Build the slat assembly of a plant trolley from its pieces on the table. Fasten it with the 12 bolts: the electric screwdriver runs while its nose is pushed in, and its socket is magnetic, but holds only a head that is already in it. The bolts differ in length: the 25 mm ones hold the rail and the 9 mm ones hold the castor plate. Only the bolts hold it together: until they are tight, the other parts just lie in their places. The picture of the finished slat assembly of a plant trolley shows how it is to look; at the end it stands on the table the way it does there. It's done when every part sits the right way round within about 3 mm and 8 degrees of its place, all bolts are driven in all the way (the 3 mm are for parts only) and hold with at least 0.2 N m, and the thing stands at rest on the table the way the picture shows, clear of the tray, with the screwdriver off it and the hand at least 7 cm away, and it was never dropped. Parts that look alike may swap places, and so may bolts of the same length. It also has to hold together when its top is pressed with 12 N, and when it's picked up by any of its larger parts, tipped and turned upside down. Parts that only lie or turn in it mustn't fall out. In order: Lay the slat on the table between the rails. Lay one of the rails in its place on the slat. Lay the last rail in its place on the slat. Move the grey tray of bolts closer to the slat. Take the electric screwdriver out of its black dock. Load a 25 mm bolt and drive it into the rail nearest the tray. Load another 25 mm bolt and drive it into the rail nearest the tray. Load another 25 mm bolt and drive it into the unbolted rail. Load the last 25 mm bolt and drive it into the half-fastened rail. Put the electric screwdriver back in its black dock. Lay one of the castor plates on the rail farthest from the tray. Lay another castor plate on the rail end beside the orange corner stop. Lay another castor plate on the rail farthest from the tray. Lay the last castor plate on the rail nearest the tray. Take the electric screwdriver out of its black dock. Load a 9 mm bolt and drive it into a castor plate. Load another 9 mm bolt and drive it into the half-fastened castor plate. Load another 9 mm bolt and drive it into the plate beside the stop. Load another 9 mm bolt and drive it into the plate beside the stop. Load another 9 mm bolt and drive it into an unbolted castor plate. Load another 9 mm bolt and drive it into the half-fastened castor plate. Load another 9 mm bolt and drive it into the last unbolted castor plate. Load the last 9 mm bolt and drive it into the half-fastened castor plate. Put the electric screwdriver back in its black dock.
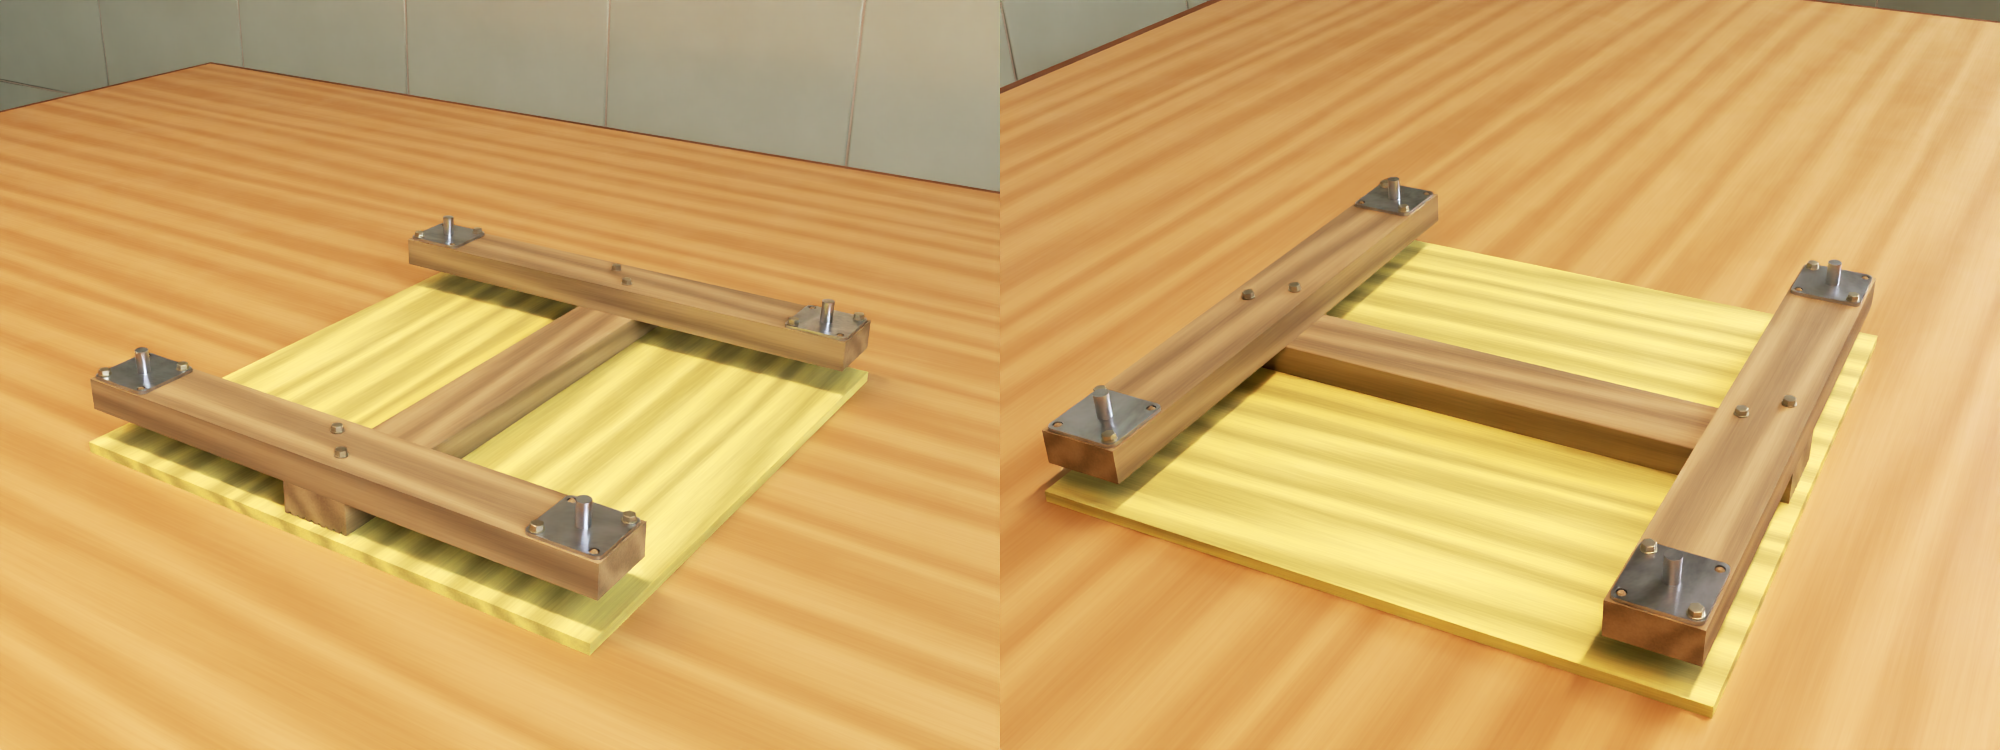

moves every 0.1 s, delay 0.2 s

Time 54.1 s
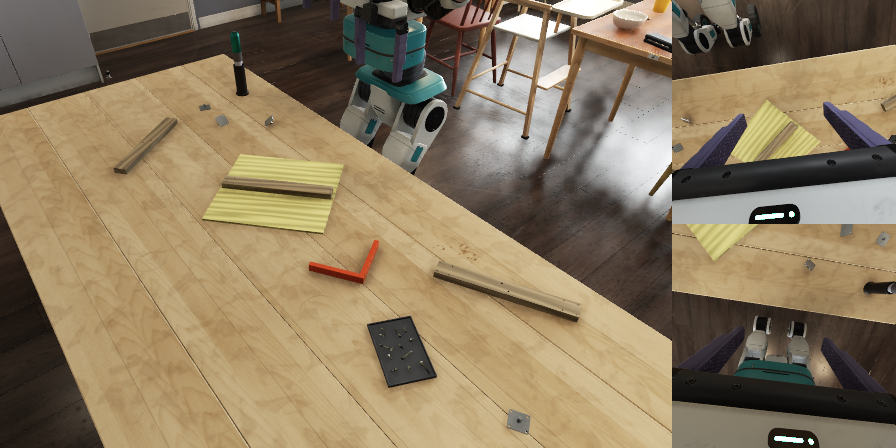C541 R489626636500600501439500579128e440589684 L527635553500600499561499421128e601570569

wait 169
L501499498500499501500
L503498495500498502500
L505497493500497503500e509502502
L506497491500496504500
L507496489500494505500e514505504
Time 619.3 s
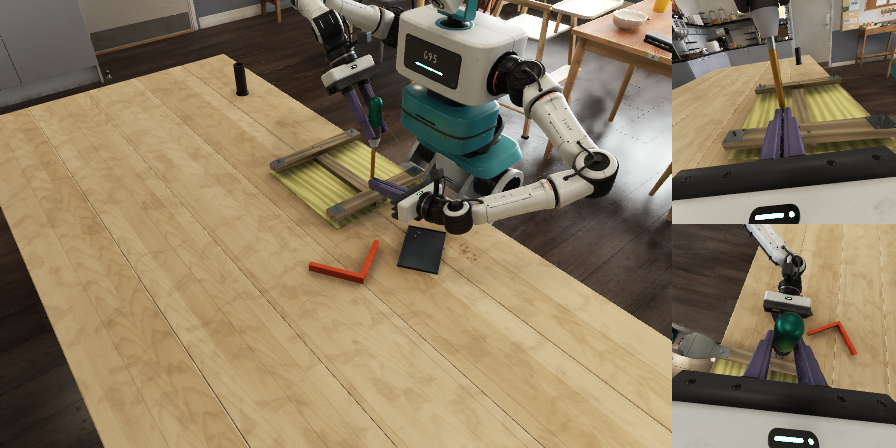C541 R526654508543578454427500432032e482607612 L523690510435518574575500566002e638656470

R500506500
L500496500503501503500
R499505501 L499496501505500504500
R500505501500500501500 L499497501506500505500
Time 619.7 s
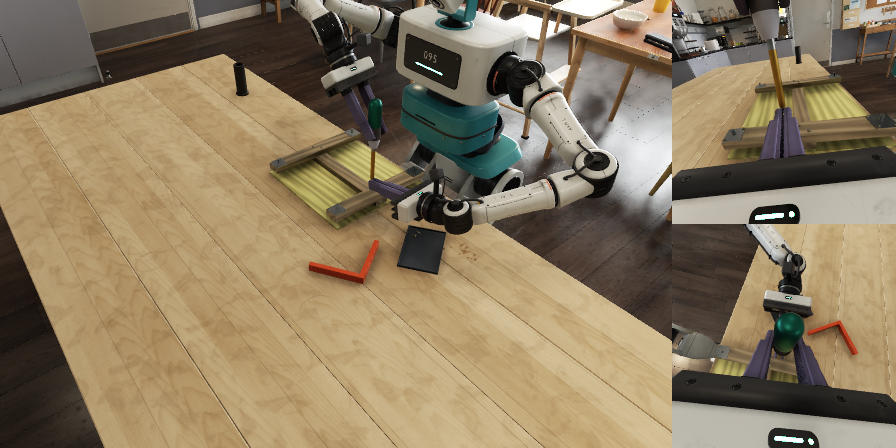C541 R525655508543578454427501432032e482608612 L523691510436519574575500566002e638656470

R500505501 L499498501507500506500
R500505500 L499498501506500506500
L499498501505500505500
L500497501503500503500
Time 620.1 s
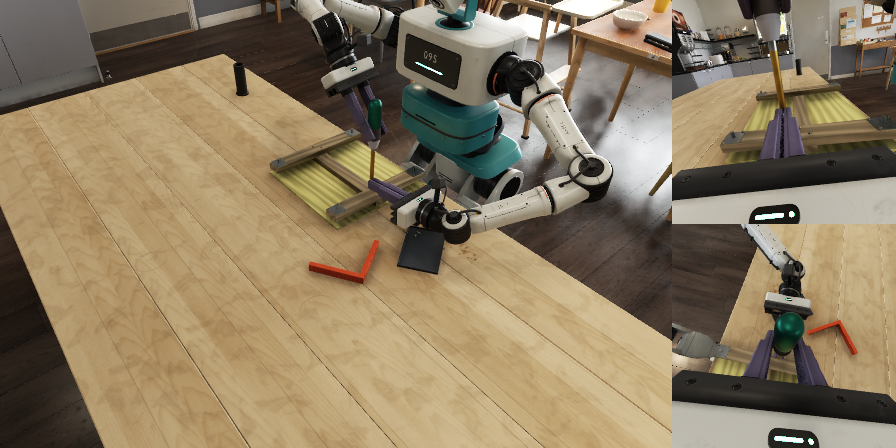C541 R525656508543578454427500432032e482608613 L523691510435506576576500565002e637661471

hold
R500503500
R500501499
R500500499
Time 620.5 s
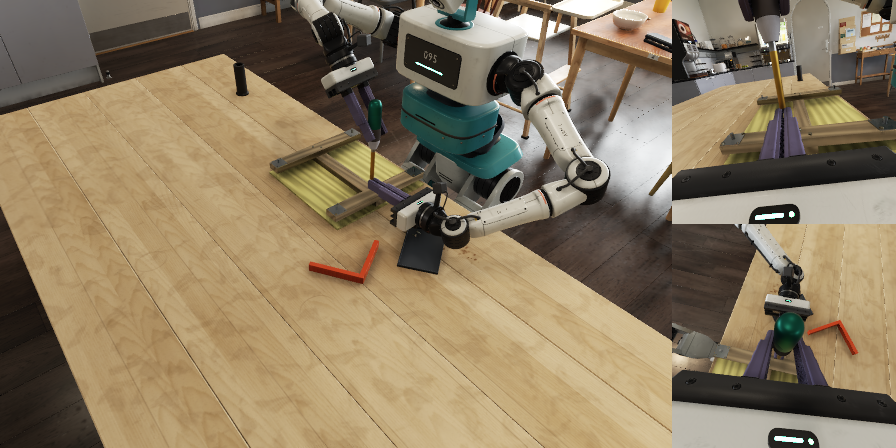C541 R525656508543578454427500432032e482608613 L523690510435503576576500565002e637662472

R501499499
hold
hold
R500502500
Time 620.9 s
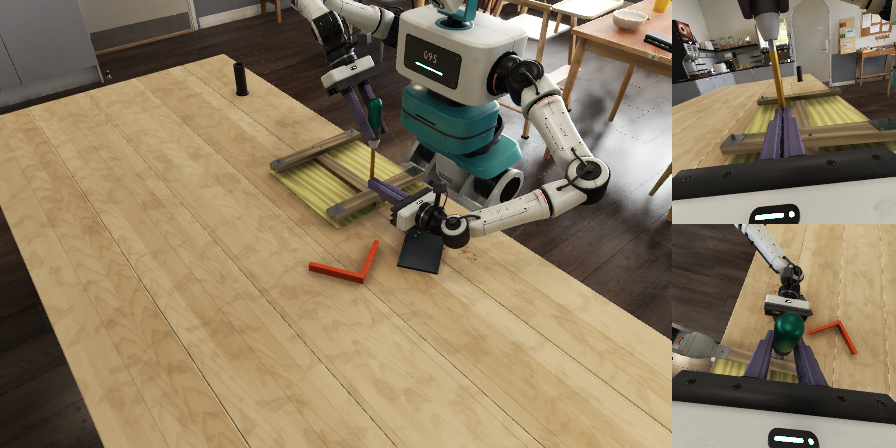C541 R525655508543578455427501432032e482607612 L523690510435503576576500565002e637662471

hold
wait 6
L500499500501500501514
L500499500501500501511
L500499500500500500500
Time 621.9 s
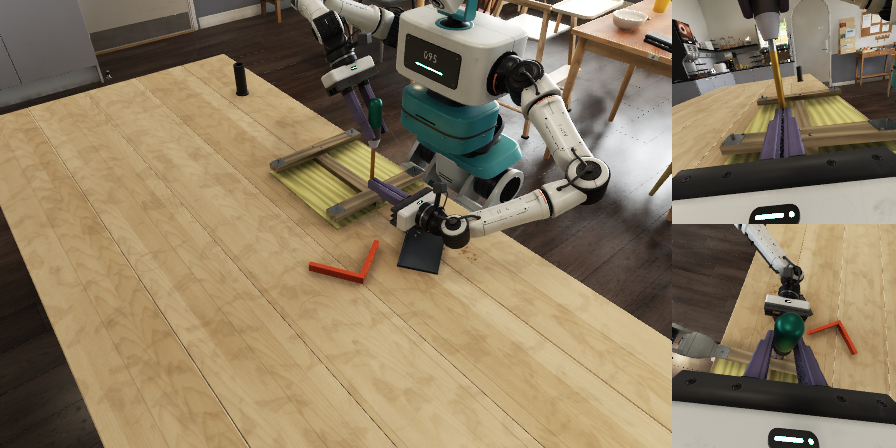C541 R525655508543578455427500432032e482607612 L523690510435503576576500565002e637662472

hold
hold
hold
hold
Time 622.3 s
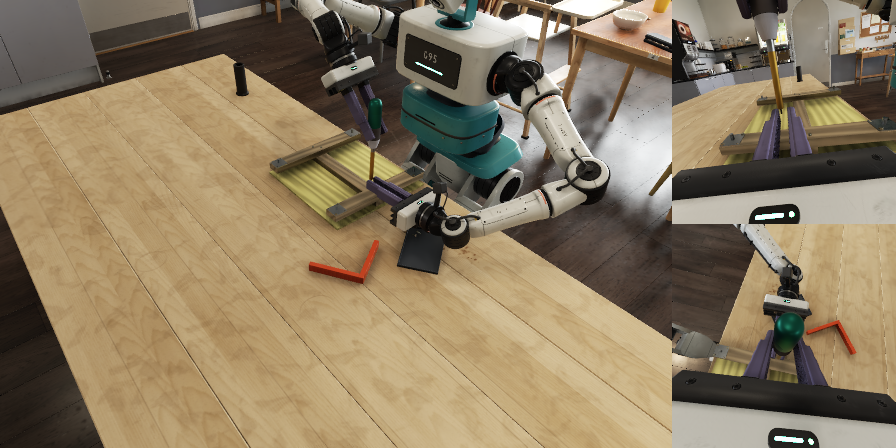C541 R525655508542578454427499432032e482607612 L523690511435503576576500565013e637662472

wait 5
R499500502 L500499499500500500500
R496500504 L502500498500500499500
R489501508501501500500 L506501495498501494500
R479499512501502500500 L510503491496502488500
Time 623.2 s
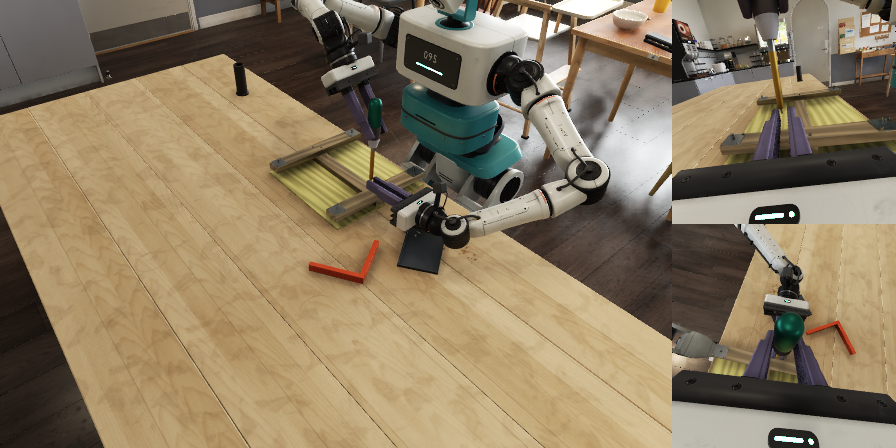C541 R525655508542578454427499432032e482607613 L523690510435504576576500565013e637662471

R470498517500503500500 L512506490493503480500e501476495
R463500520500505500500 L514509489490504473500
R458502521500505500500 L517510488488504469500
R454504522500505500500 L519512486486502466500
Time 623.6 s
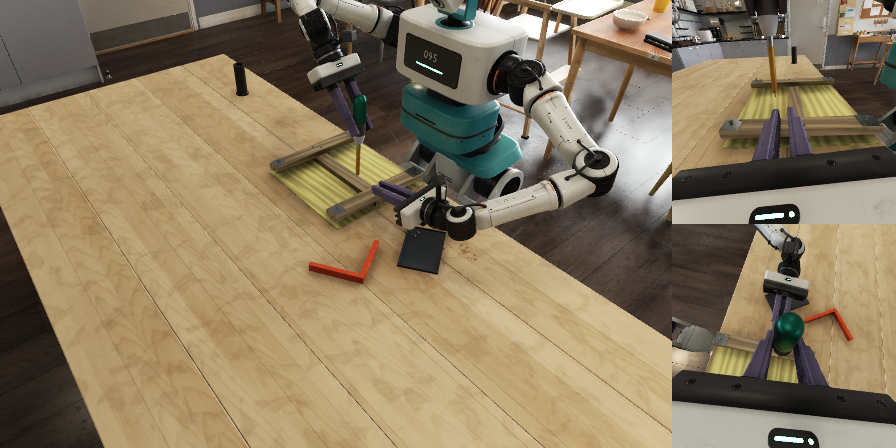C541 R512656516540578453423500436032e478608622 L528692506443530577576484563013e637652469

R452503523500506500500 L520511485484500466495
R452501524500506500500 L520509485483498467500
R452500523500505500500 L521509485482496467500
R453502522500505500500 L522509485480495468500e474477497
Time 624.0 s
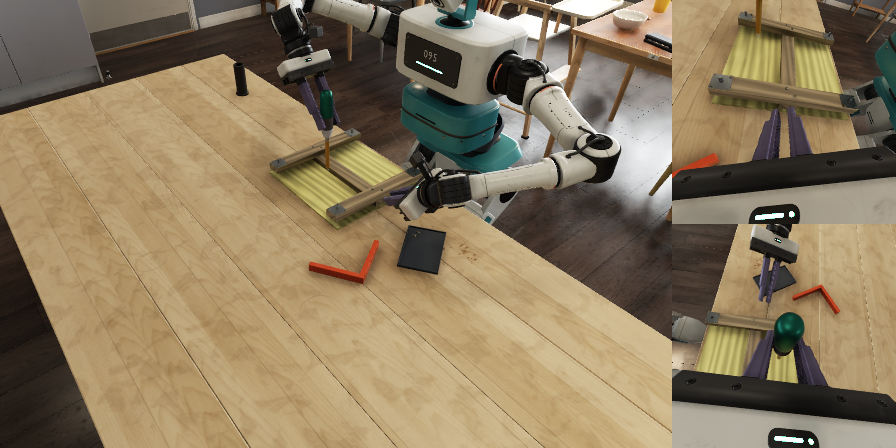C541 R492657526536578449418500442032e474612635 L536697499469570565563464569006e632643467

R455505521500506501500e498507517 L522508485479494470500
R457508519500506501500 L522508484478494471500e468479500
R461511517500505500500 L522508483476493472500
R469508515500503500500 L520503483474492474500
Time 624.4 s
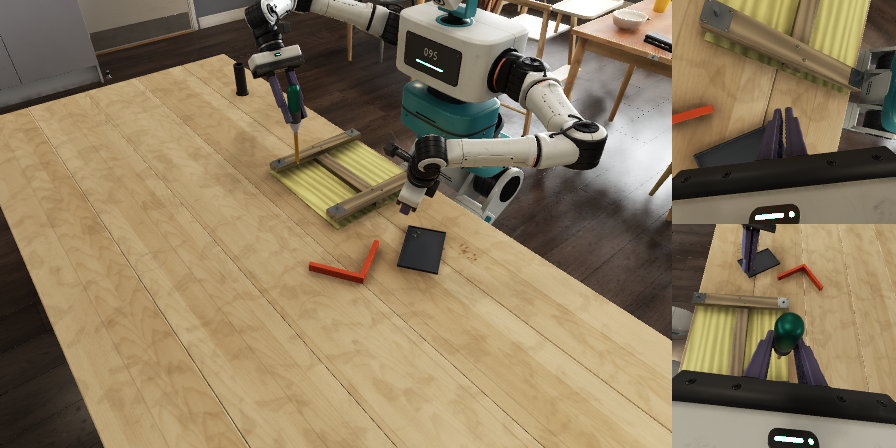C541 R474659535532578447414500449032e473615641 L545701493498591541541464584006e623636466

R479508512500502500500 L519505486475493477500
R487507506500502500500 L515506487478494481500
R494504503 L511506490483496486500
L507506494489497492500
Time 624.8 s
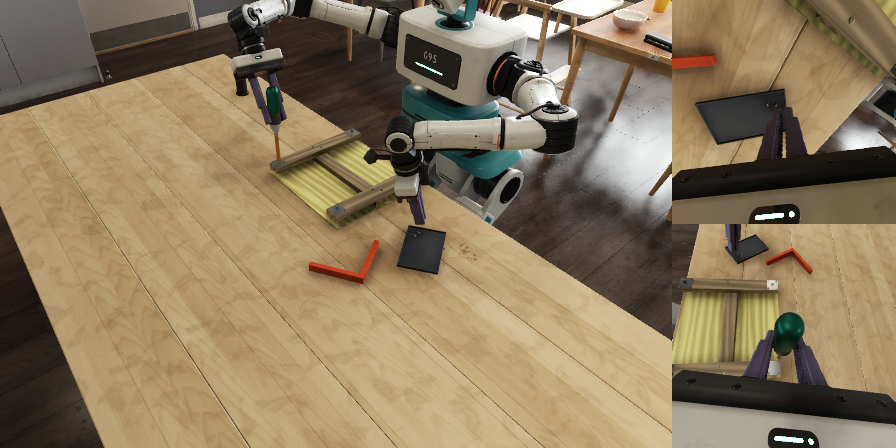C541 R461664541530578445412500453032e472620645 L554703485533594503520490598006e605628469

R500499500 L504505497494498496500
L502503499497500498500
hold
hold
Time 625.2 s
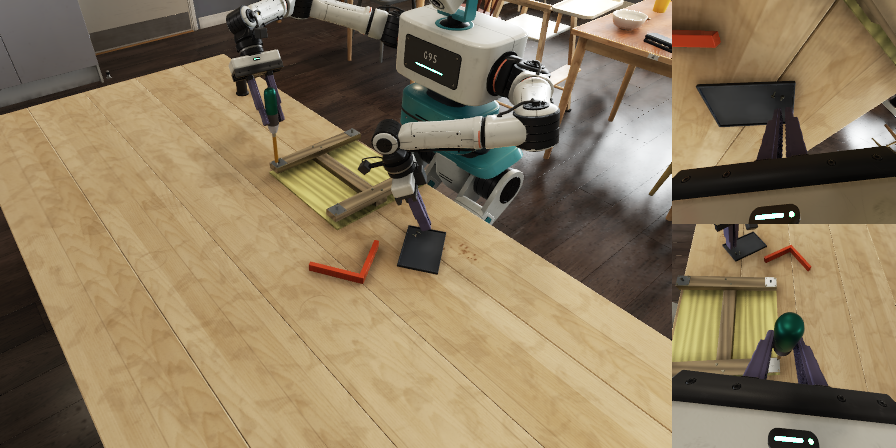C541 R460664541530578445412500453032e472620645 L556705483541591493516500599006e600627470

hold
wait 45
R500501501 L499502500
R501504503 L498505500501501500500
R500505503 L498507500
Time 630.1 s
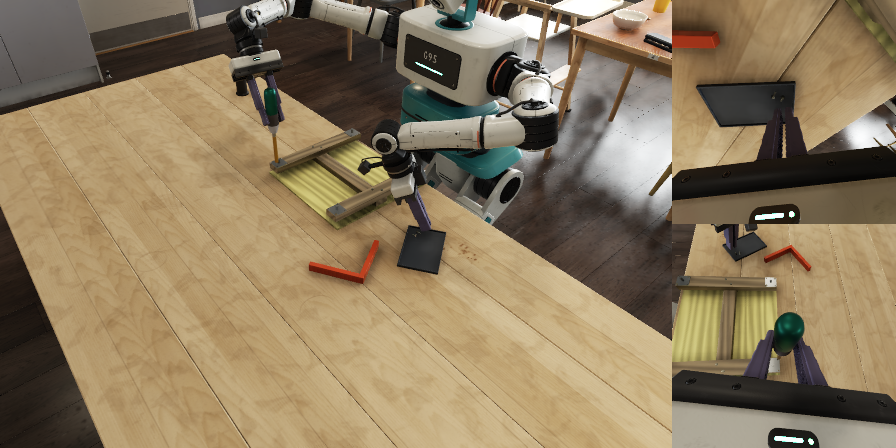C541 R460664541530578445412500453032e472620645 L556705483541591493517500599006e599628470

R500504502 L499507500
R500502501 L500506500
R499501500 L500505500
L499504500
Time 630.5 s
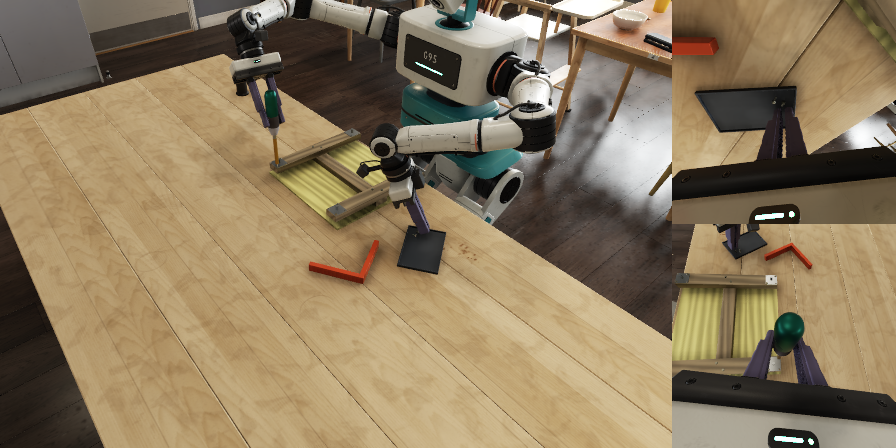C541 R461667542530578445412500453032e472621647 L555708483541591493518499598006e598629470

R501499499 L498502500
hold
R502499501 L499500501
L499500501500500500494
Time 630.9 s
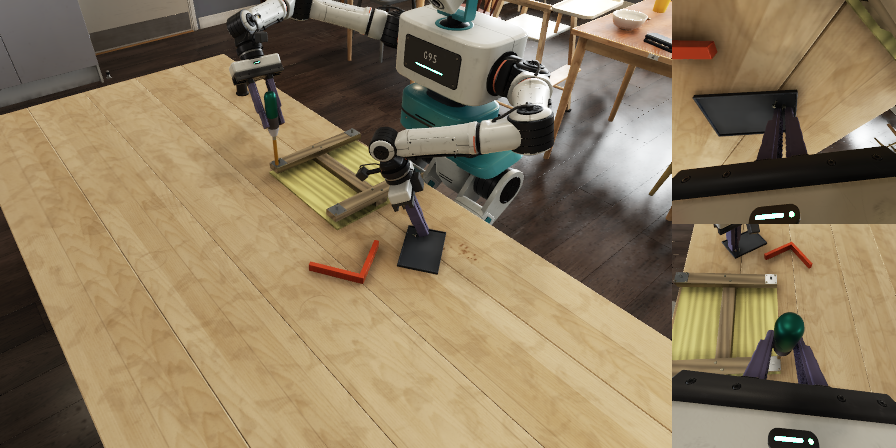C541 R461667541530578445412500453032e472621646 L555710483541591493518499598006e598630470

R500500502
R499500502 L500500500
R498500501
hold
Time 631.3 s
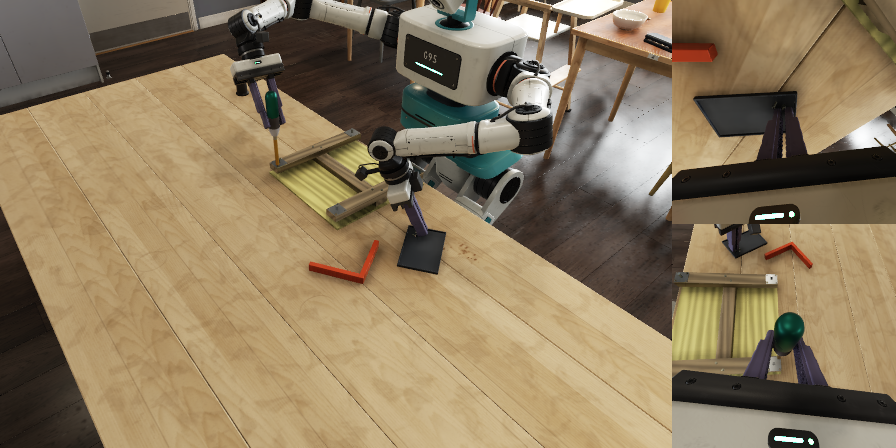C541 R461667542529578445412500453032e472621647 L554710483541591493518499598006e597630470

R499500499
R500500499
R501500500
R501500501
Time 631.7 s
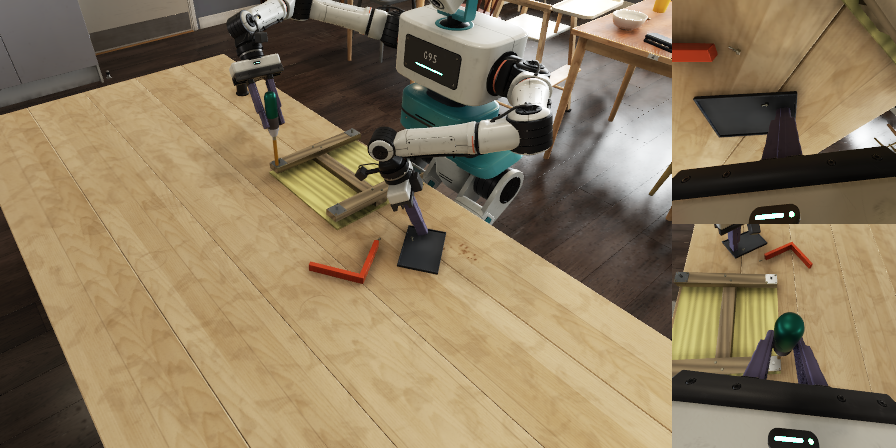C541 R460667542530578445412500453032e472622646 L554710483541591493518499598000e597630470

hold
hold
hold
hold
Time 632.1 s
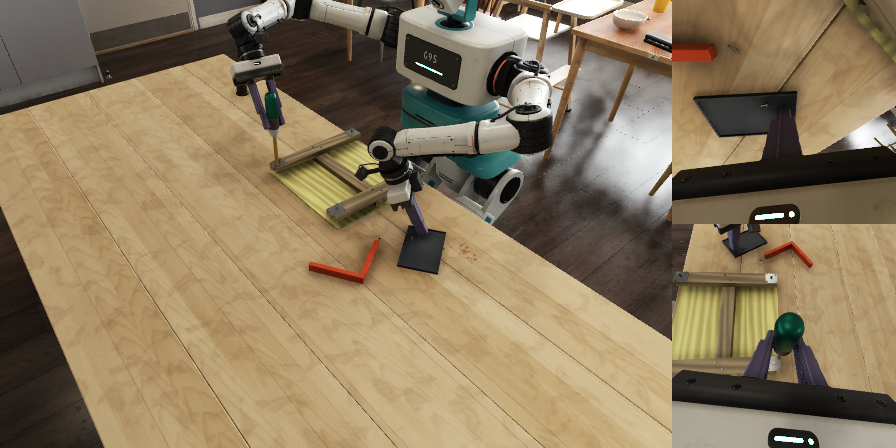C541 R460668542530578445412500453032e472622647 L554710483541591493518499598000e597630470

hold
hold
hold
hold
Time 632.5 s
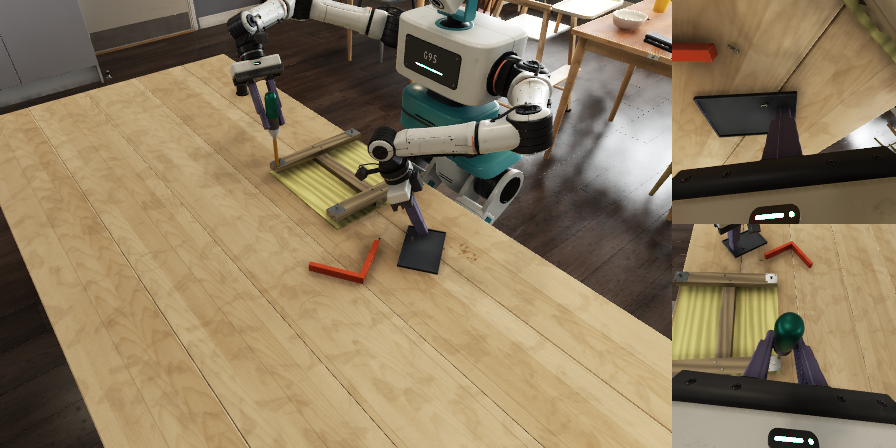C541 R460668542530578445412500453032e472622647 L554710483541591493518499598000e597630470

hold
hold
hold
hold
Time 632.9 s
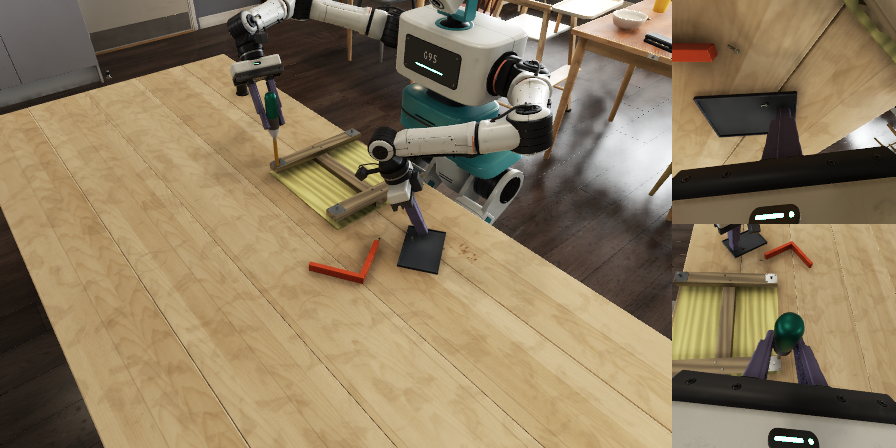C541 R460668542530578445412500453032e472622647 L554710483541591493518499598000e597630470

hold
hold
hold
hold
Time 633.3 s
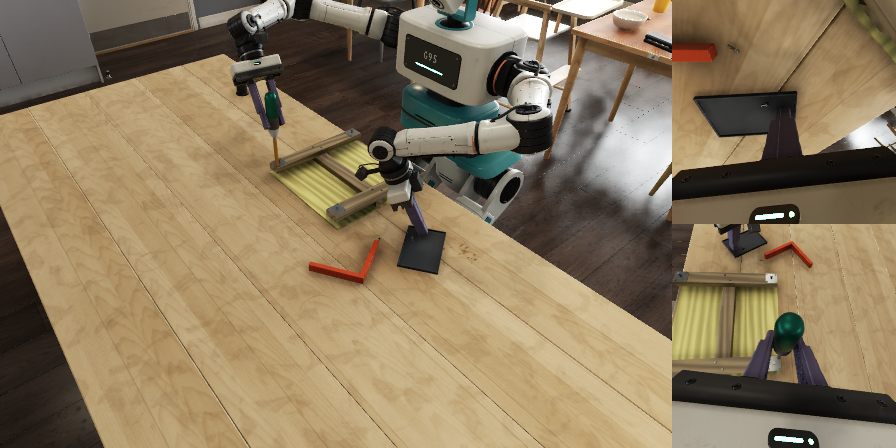C541 R460668542530578445412500453032e472622647 L554710483541591493518499598000e597630470

hold
hold
hold
hold
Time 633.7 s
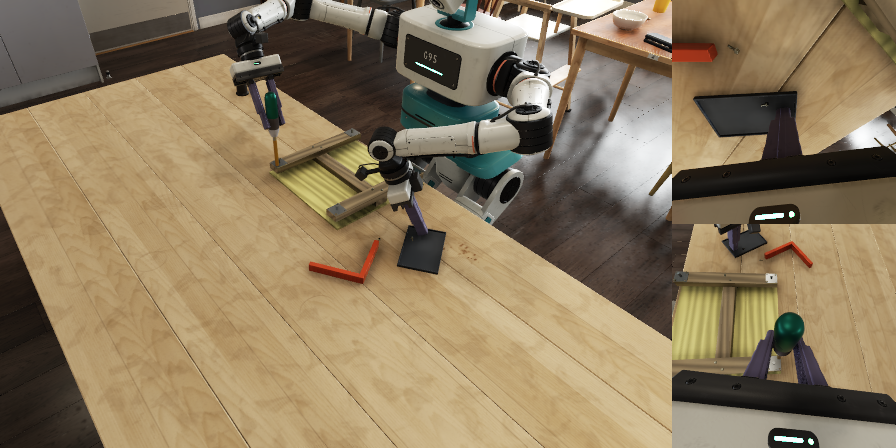C541 R460668542530578445412500453032e472622647 L554710483541591493518499598000e597630470

hold
hold
hold
hold
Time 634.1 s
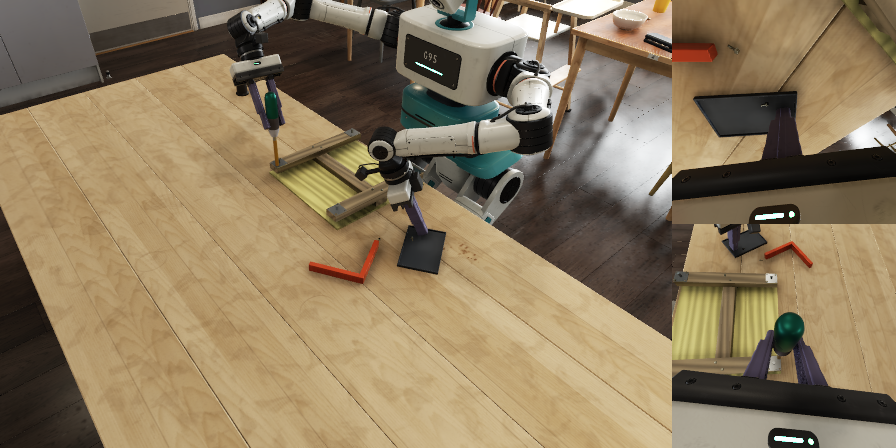C541 R460668542530578445412500453032e472622647 L554710483541591493518499598000e597630470

L500500500500500500514
R500501501 L500500500500500500511
hold
R500503501
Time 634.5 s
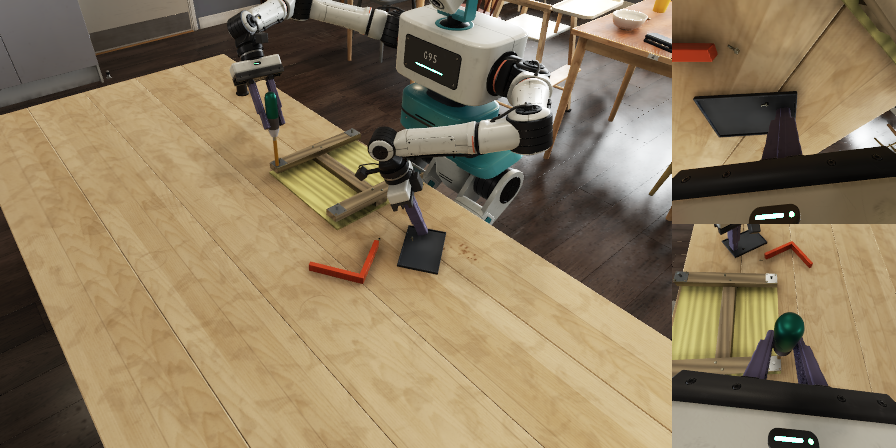C541 R460668542530578445412500453032e472622647 L554710483541591493518499598000e597630470

R500504500
R500506500
R500507500e500498500 L500499500500501500500
R500507500 L500494499501502502500
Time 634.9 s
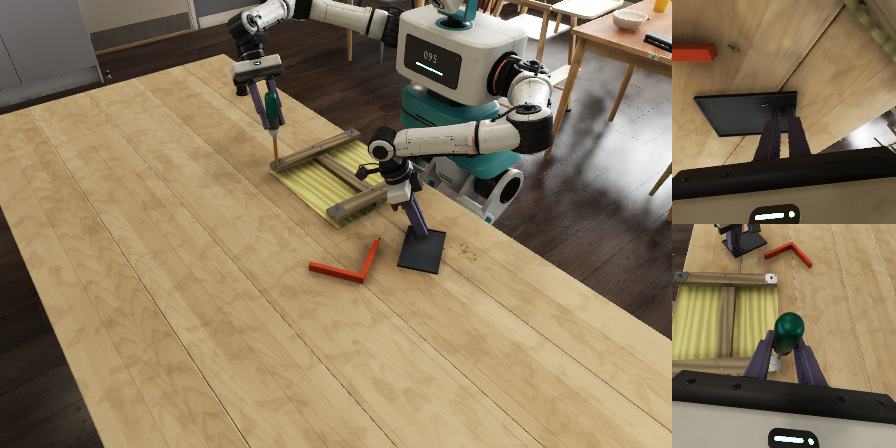C541 R460668542530578445412500453032e472622647 L554710483541591493518499598011e597630470

L500490497503505506500
R500507501 L502487495506510512500
R500507501 L506488494508515518489
R500507500 L509493494508518521500
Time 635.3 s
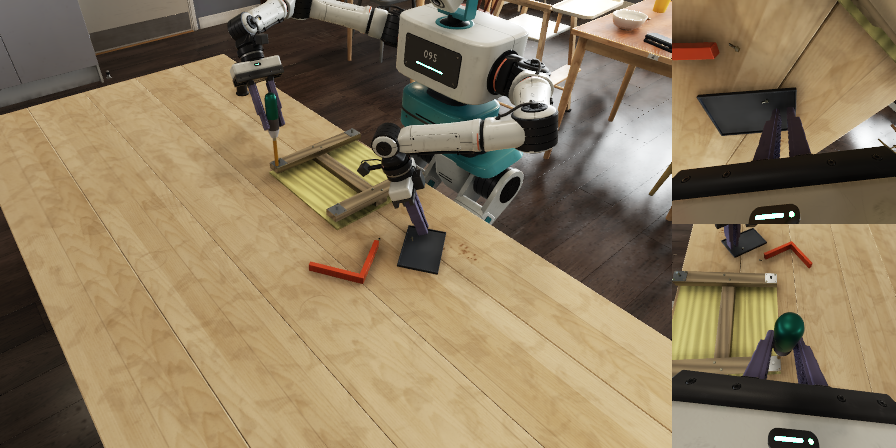C541 R460668542529578444412500453032e472621647 L555707482535594494524498597011e606628468

L509499493506517519500
R501506500 L505505495504513514500
R501506500 L502507498502508508500
R501506501 L500504499501503504500
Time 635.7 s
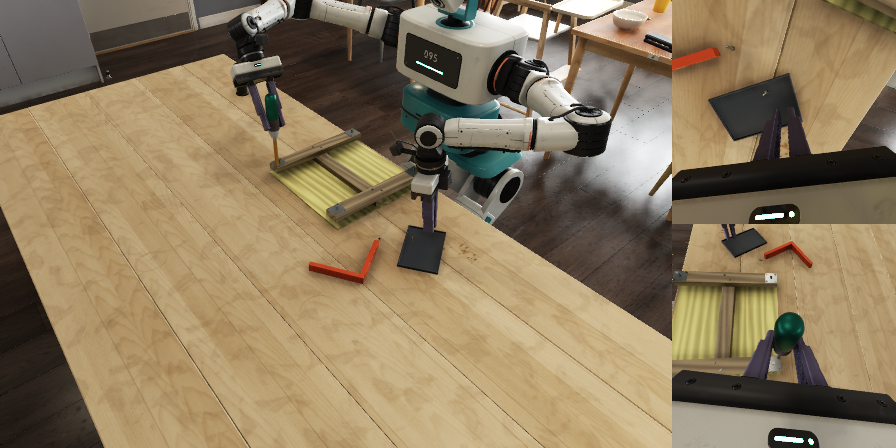C541 R461669542529578445412500453032e472621647 L558704480505600499548499588000e630631467

R501506502
R500506502
R499506502 L500501500500500499500
R498506502
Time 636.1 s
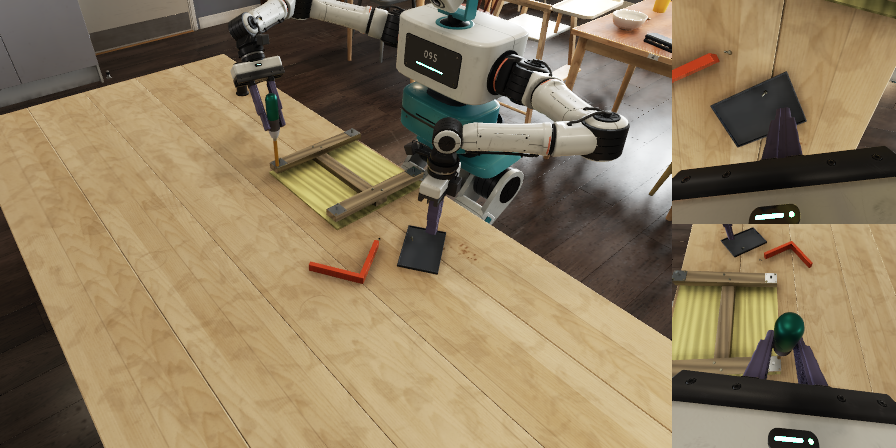C541 R461669542529578444412499453032e472622648 L558706479499600500553500585000e633632468

R498507501 L500500500
R499507500
hold
R500507500
